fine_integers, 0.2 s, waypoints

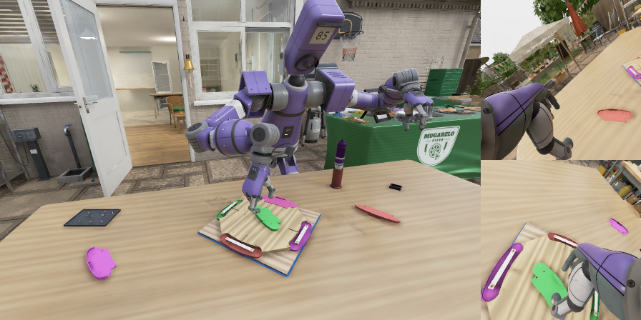R 474 -266 82, -18 35 -92, 46 -79 -40, 30, tips 15 15 115, 15 78 115, 7 43 73, -10 40 64. L 428 303 272, 24 -9 -97, -91 32 -26, 41, tips 15 -8 118, 15 -86 119, 6 -43 74, -10 -40 66. Base. Camera 1043 -462 464, -91 19 -36, 22 98 -3
47388,-26609,8165,-26459,-7070,1242,3048,1511,1536,11453,1536,7823,11527,653,4346,7277,-1033,4003,6426,42839,30280,27186,-17179,24344,-3196,4142,1524,-816,11766,1526,-8605,11906,628,-4312,7374,-1015,-3988,6598,0,0,0

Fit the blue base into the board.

47353,-26416,8140,-25768,-10677,1679,3729,1499,1034,11323,1530,8313,11465,573,4346,7466,-1033,3988,6604,42843,30288,27184,-17202,24318,-3185,4128,1518,-810,11765,1527,-8620,11907,628,-4390,7319,-1017,-3988,6606,-1,-21,0
